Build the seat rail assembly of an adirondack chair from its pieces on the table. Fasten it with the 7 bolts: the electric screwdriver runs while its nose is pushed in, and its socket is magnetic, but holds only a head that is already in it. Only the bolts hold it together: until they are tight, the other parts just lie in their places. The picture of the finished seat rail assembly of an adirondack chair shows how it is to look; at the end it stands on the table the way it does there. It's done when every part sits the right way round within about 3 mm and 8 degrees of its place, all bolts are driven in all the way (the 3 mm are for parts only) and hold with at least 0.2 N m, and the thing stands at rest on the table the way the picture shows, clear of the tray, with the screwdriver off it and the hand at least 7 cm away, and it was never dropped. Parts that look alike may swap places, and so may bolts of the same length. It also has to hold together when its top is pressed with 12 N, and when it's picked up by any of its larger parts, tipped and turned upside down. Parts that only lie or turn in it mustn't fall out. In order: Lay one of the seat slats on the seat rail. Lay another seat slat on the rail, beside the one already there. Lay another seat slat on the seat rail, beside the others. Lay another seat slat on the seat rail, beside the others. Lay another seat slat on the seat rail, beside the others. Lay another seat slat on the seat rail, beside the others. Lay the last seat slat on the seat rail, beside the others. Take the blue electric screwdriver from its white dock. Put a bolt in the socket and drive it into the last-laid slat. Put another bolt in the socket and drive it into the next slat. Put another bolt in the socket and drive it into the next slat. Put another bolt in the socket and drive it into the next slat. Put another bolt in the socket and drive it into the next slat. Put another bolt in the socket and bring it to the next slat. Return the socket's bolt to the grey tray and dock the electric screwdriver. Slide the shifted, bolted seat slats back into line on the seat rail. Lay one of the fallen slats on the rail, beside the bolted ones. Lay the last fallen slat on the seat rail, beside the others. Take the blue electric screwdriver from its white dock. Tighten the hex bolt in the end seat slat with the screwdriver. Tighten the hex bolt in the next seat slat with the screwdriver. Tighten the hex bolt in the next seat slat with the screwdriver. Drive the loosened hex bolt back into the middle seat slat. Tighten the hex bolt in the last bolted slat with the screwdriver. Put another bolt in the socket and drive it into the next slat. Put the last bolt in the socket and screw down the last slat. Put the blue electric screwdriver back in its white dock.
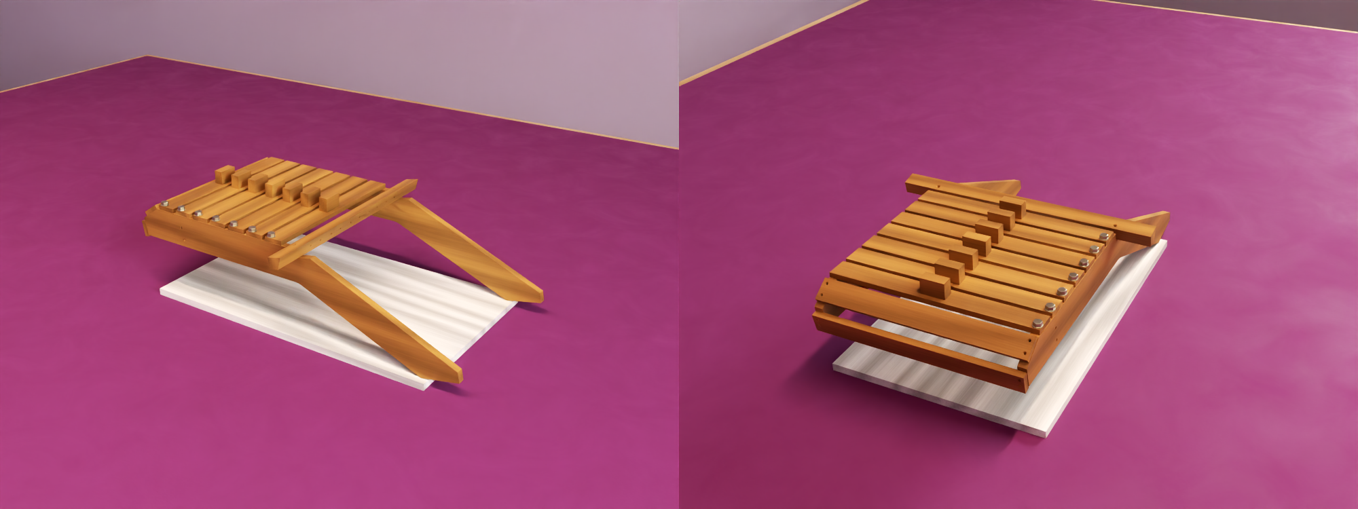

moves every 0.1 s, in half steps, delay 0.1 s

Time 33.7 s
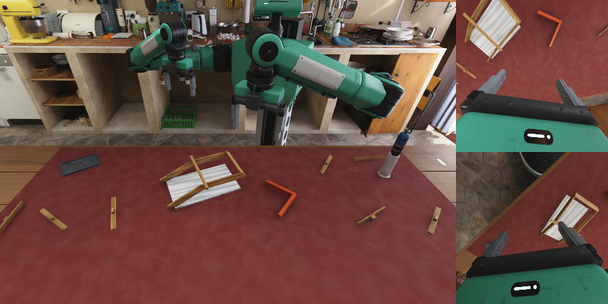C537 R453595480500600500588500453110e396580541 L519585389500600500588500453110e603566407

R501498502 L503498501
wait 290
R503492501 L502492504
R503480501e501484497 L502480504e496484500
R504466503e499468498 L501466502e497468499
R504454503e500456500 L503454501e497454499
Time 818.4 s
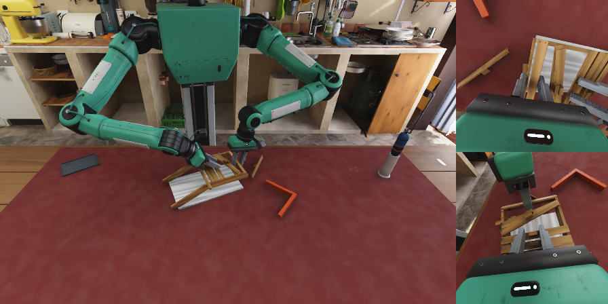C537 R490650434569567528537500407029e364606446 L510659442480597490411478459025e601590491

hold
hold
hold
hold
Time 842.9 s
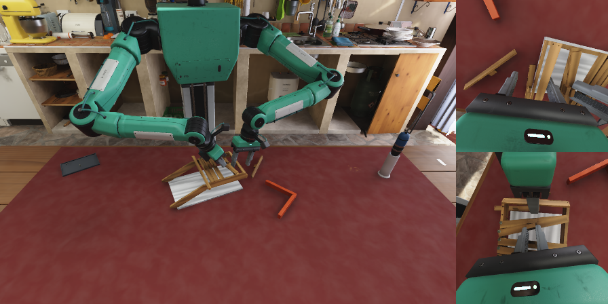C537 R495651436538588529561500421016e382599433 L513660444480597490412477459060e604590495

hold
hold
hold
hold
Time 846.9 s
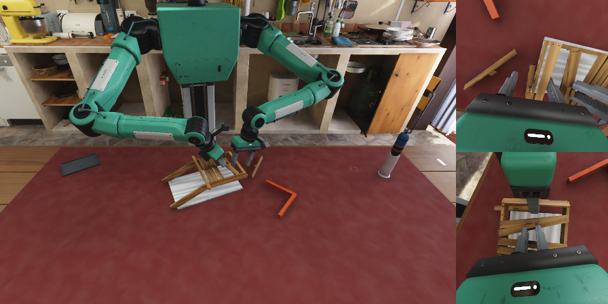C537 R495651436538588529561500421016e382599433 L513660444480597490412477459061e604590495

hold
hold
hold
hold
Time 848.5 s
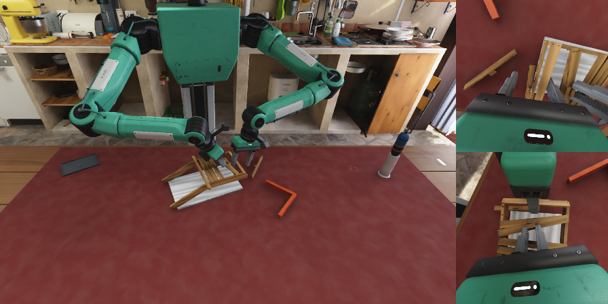C537 R495651436538588529561500421016e382599433 L513660444480597490412478459060e604590495

hold
hold
hold
hold
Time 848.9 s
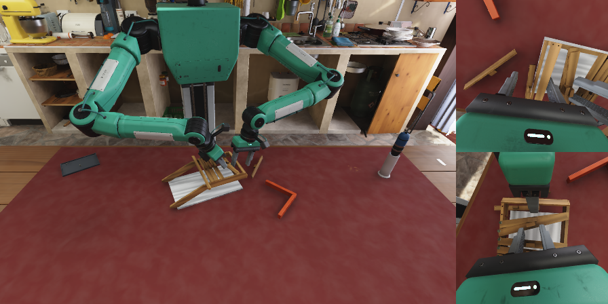C537 R495651436537588529560501420032e382599433 L513660444480597490412478459060e604590495

hold
hold
hold
hold
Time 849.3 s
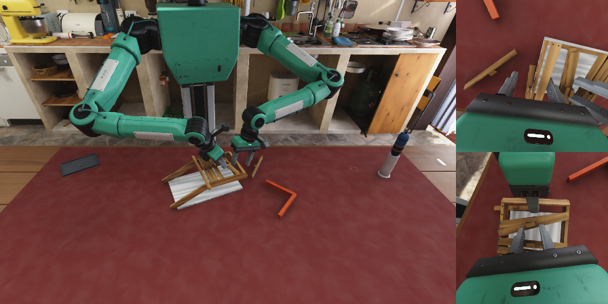C537 R495651436537588529560500420032e382599433 L513660444480597490412478459060e604590495

hold
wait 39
R499496503 L501496502
R499490503 L501492502
R498486501499500498500 L504484503
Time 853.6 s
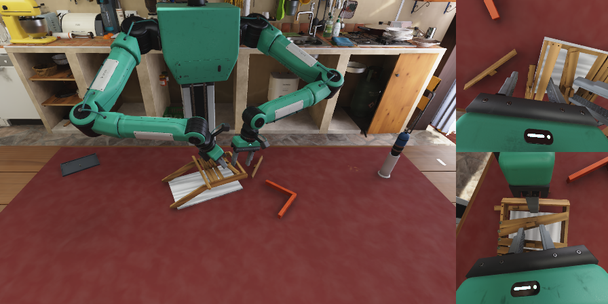C537 R495651436537588529560501420032e382599433 L513660444480597491412478459060e604589495

R498484501502498495500 L504476505
R500484500508494489500 L504472505e508480498
R502486499511492486500 L502468504496504502492
R503490501511492486500 L501470502493514503500
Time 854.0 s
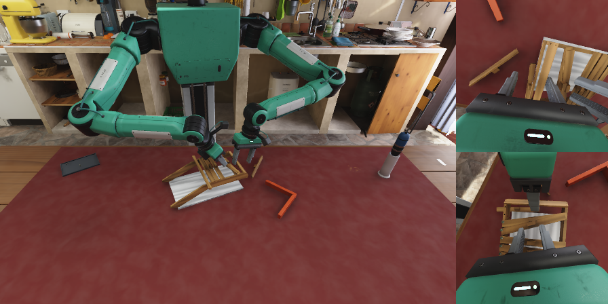C537 R495648436541585533562500422032e380599434 L515655445480597490412477459060e606586495

R501494502508494489500 L498474501487526506491
L495478498478538510500
L491480495470546512493
L489482496466552512500
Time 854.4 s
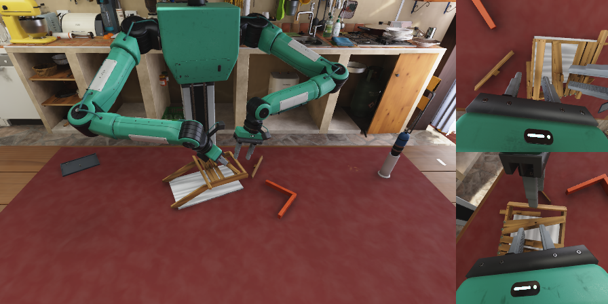C537 R495647435545581538565500424032e380600435 L514650444472594484407469482038e610583500

R499498503 L489484496463554511494
L488484499460552510500e521486530
L486486498458550509500
L482488495456548506500
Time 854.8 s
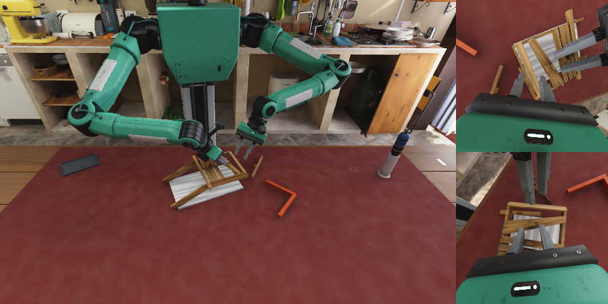C537 R495647436545581538565500424032e380600435 L512647443456586473411463528032e614581506

L474494492455546504500
L467496487453546503500
L464498484451542504500
L464498486452538501500e494508492
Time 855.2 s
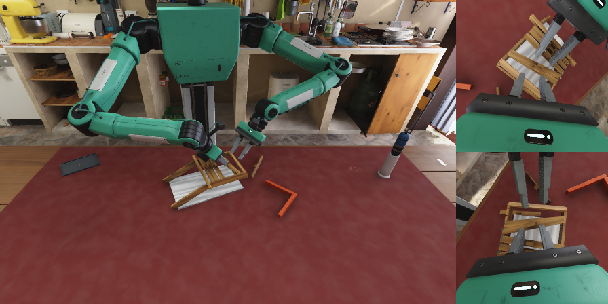C537 R495647436545581538565500424032e380600435 L506646441443573463428478566032e614583508

L469498491460530499500
L481496493473518500500
L490498498487510500500
L493498499492506502500
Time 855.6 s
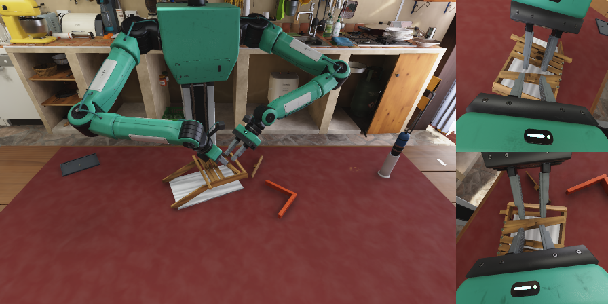C537 R495647436545581538565500424032e380600435 L501646439435563457442496582032e614584507

L493498499494504501500
L496500500496502500500
hold
L498498501
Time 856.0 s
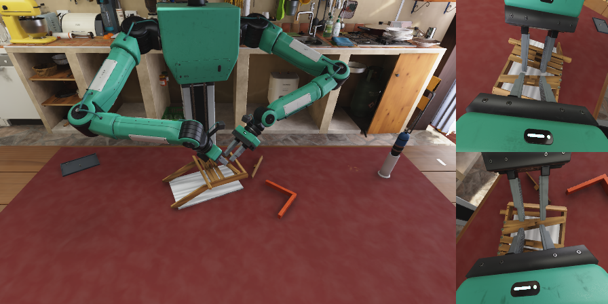C537 R495647436545581538565500424032e380600435 L500646438434561457445500583032e613585507

hold
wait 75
R499500503
R502502504500498500500 L497502504500498500500
R503506505500496500500 L497508504500496500500
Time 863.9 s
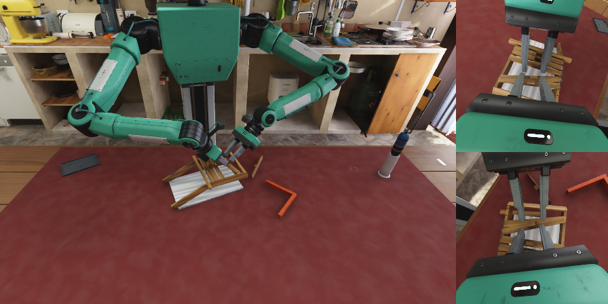C537 R495647436545581538565500424032e380600435 L500646438434561456444500583032e613586507

R505508506500494500500 L497510504500496500500
R503510507500494500500 L499510503499496498500
R503510505 L499508503
R499510503 L499508503
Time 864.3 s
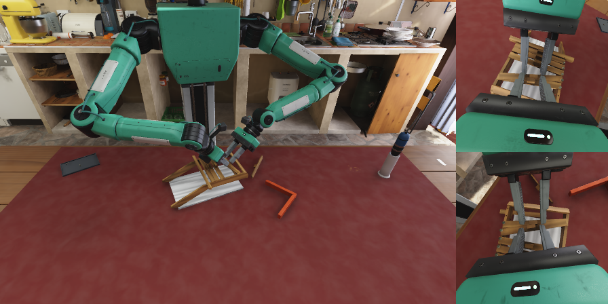C537 R496650437543581540568500427032e382601435 L500648438436561454442500582032e612589509

R498508501 L499506503
R498506501 L499506503
hold
L498502501
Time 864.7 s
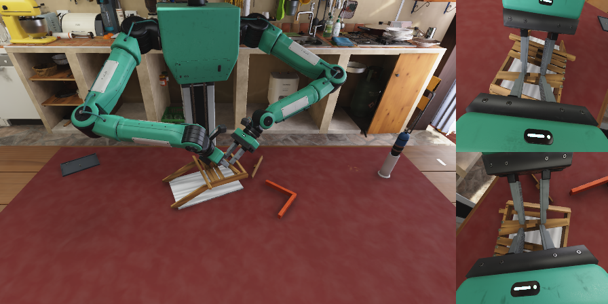C537 R496651437544581540568500426032e382602435 L500649438436561454442500582032e612590509

hold
hold
R499502503
hold
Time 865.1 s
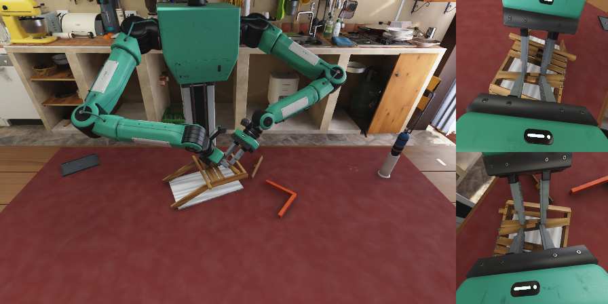C537 R496651437544581540568500426032e382602435 L500650438436561454442500582032e612590509

hold
hold
hold
hold
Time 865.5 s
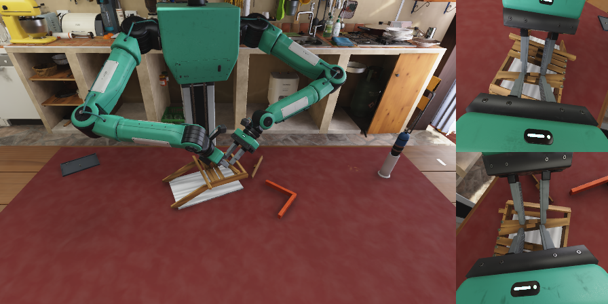C537 R496651437544581540568500426032e382602435 L500650438436561454442500582032e612590509

R499500503500500500468 L499498503500500500468
hold
hold
hold
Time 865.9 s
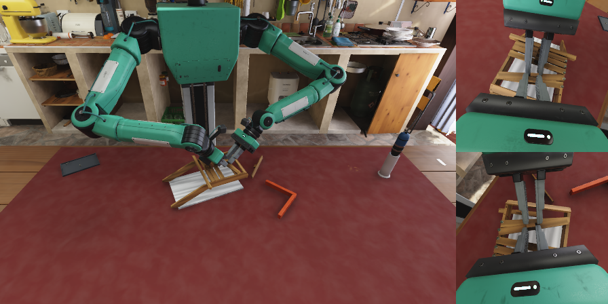C537 R496651437544581540568500426016e382602435 L500650438436561454442500582016e612590509

hold
hold
hold
hold
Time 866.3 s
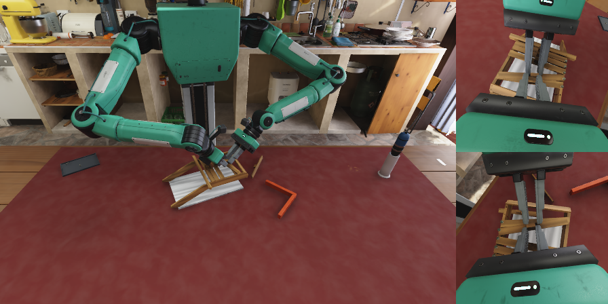C537 R496651437544581540568500426016e382602435 L500650438436561454442500582016e612590509

hold
hold
hold
hold
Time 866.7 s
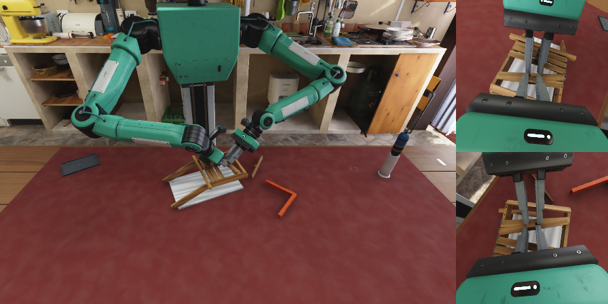C537 R496651437544581540568500426016e382602435 L500650438436561454442500582016e612590509

hold
L498500501
L499502503
L497506504
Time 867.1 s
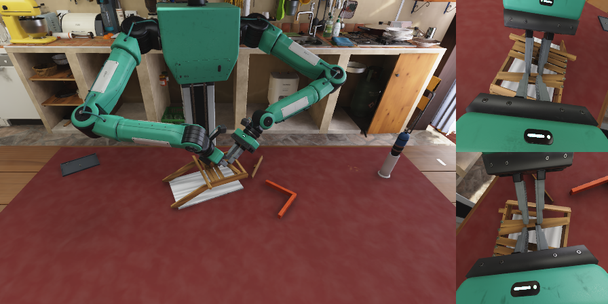C537 R496651437544581540568500426016e382602435 L500650438436561454442500582016e612590509

L496508502500500500500
hold
hold
hold
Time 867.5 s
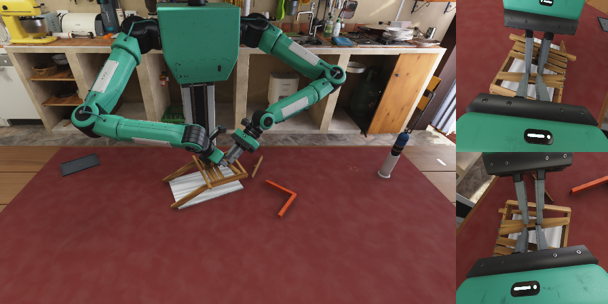C537 R496651437543581540568500426016e382602435 L500650438435561454442500581016e612590510

hold
hold
hold
hold
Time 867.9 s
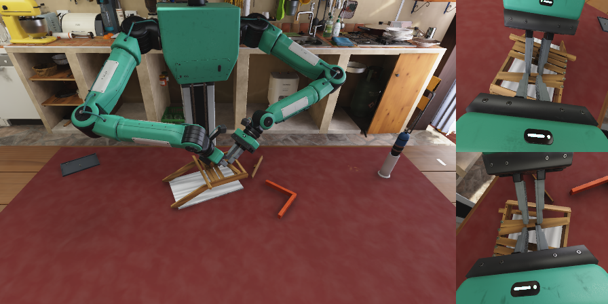C537 R496651437543581540568500426016e382602435 L500650438435561454442500581016e612590510

hold
hold
hold
hold
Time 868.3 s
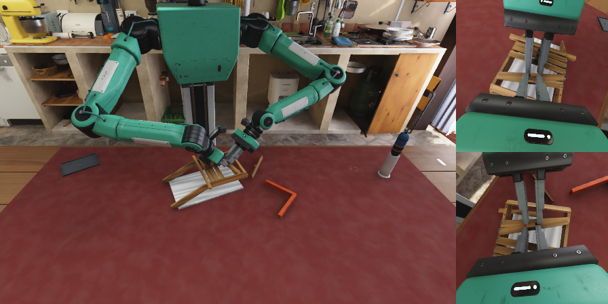C537 R496651437543581540568500426016e382602435 L500650438435561454442500581016e612590510

hold
hold
hold
hold
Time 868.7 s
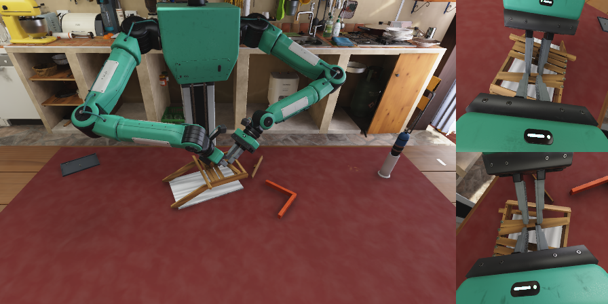C537 R496651437543581540568500426016e382602435 L500650438435561454442500581016e612590510

hold
hold
hold
hold
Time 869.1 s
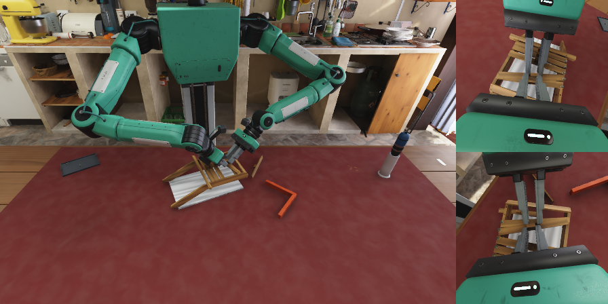C537 R496651437543581540568500426016e382602435 L500650438435561454442500581016e612590510

hold
hold
hold
hold
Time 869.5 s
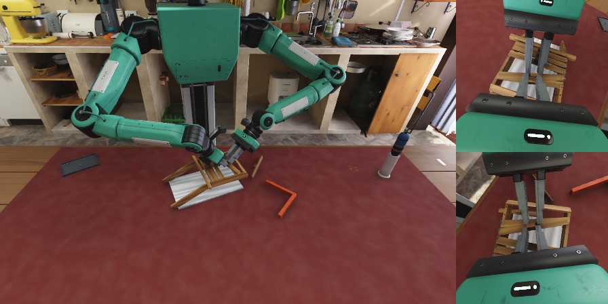C537 R496651437543581540568500426016e382602435 L500650438435561454442500581016e612590510

hold
hold
hold
hold
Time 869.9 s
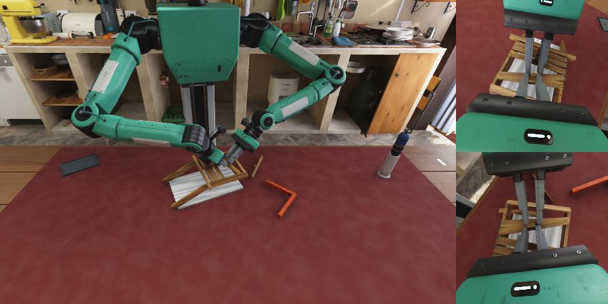C537 R496651437543581540568500426016e382602435 L500650438435561454442500581016e612590510

hold
hold
hold
hold
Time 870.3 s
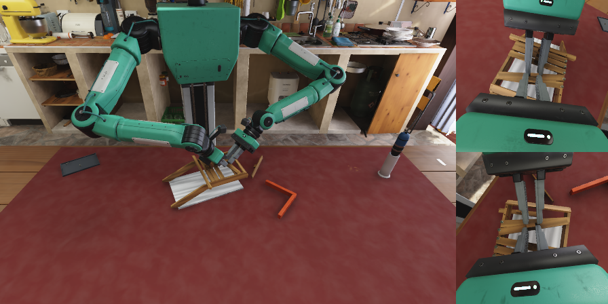C537 R496651437543581540568500426016e382602435 L500650438435561454442500581016e612590510

hold
hold
hold
R498500501
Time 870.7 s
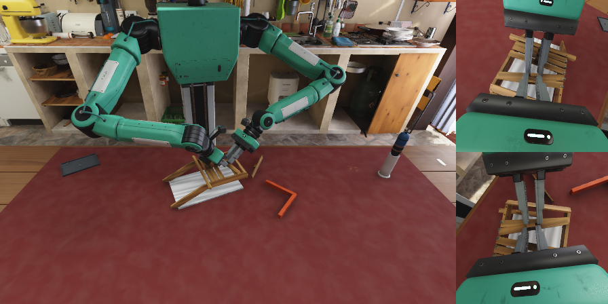C537 R496651437543581540568500426016e382602435 L500650438435561454442500581016e612590510

R497500499500502500500
hold
R495498498
hold
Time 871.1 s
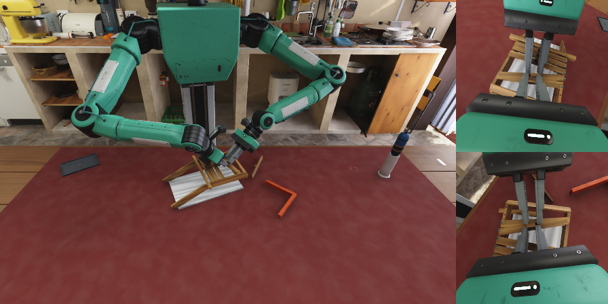C537 R496651437544581540567500426016e381602435 L500650438435561454442500582016e612590509

R494498496500504500500
hold
hold
L499508503
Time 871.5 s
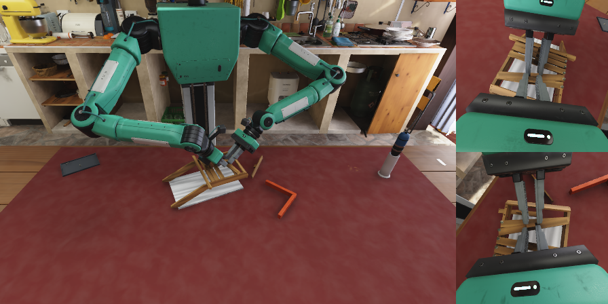C537 R496651437544581539567500425016e381602436 L500650438435560454442500582016e612590509

hold
hold
hold
hold
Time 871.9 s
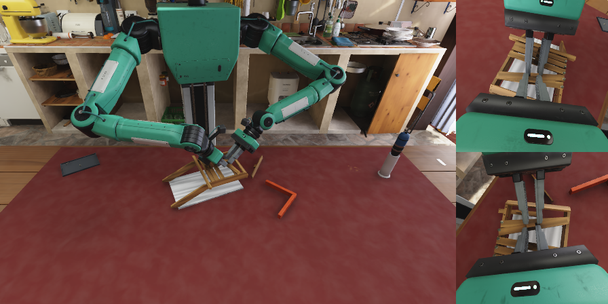C537 R496651437544581539567500425016e381602436 L500650438435560454442500582016e612590509

hold
hold
hold
hold
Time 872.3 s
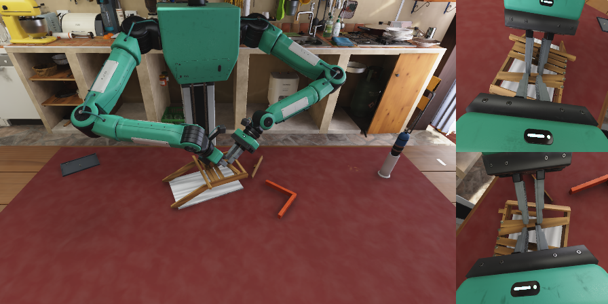C537 R496651437544581539567500425016e381602436 L500650438435560454442500582016e612590509

hold
hold
hold
hold
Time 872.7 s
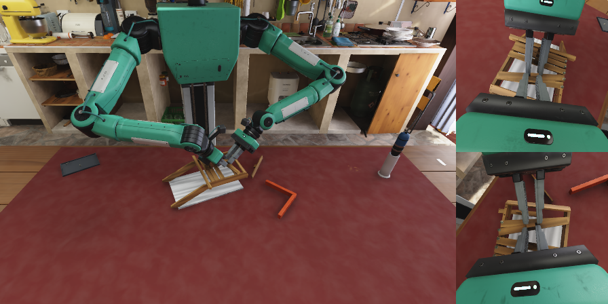C537 R496651437544581539567500425016e381602436 L500650438435560454442500582016e612590509

hold
hold
hold
hold
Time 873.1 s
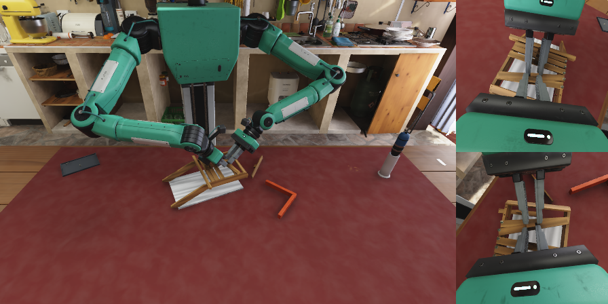C537 R496651437544581539566500425016e381602436 L500650438435560454442500582016e612590509

hold
hold
hold
hold
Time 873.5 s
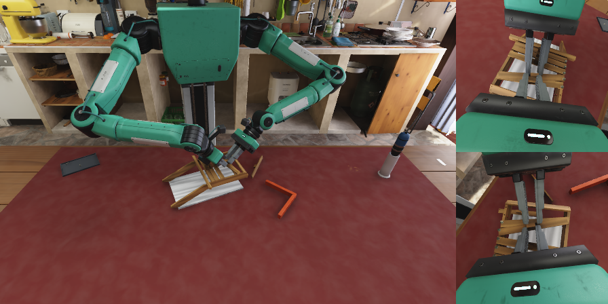C537 R496651437544581539566500425016e381602436 L500650438435560454442500582016e612590509

hold
hold
hold
hold
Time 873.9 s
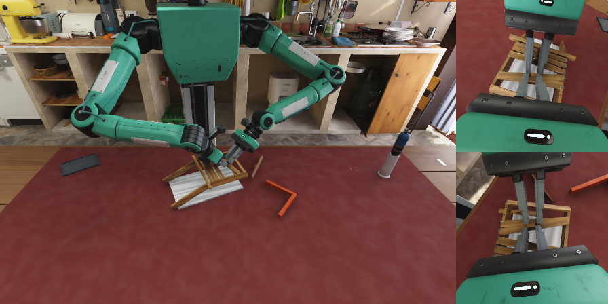C537 R496651437544581539566500425016e381602436 L500650438435560454442500582016e612590509

hold
hold
hold
hold
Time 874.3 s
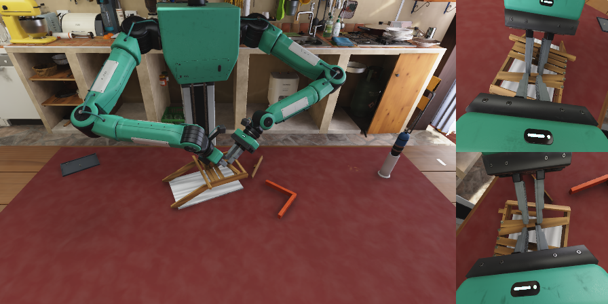C537 R496651437544581539566500425016e381602436 L500650438435560454442500582016e612590509

hold
hold
hold
hold
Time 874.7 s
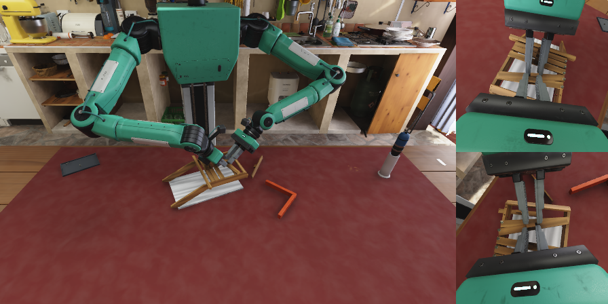C537 R496651437544581539566500425016e381602436 L500650438435560454442500582016e612590509

hold
hold
hold
hold
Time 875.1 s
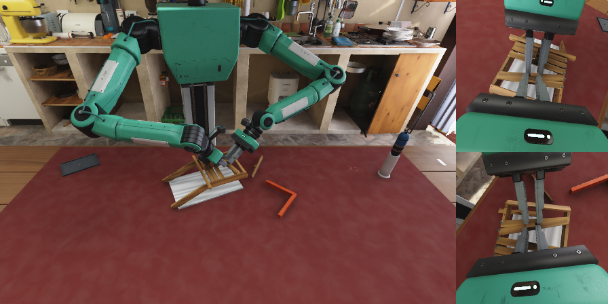C537 R496651437544581539566500425016e381602436 L500650438435560454442500582016e612590509

hold
hold
hold
hold
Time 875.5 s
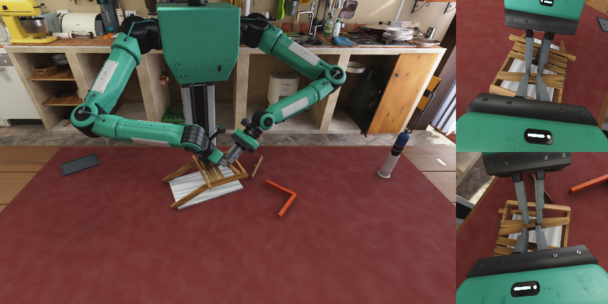C537 R496651437544581539566500425016e381602436 L500650438435560454442500582016e612590509

hold
hold
hold
hold
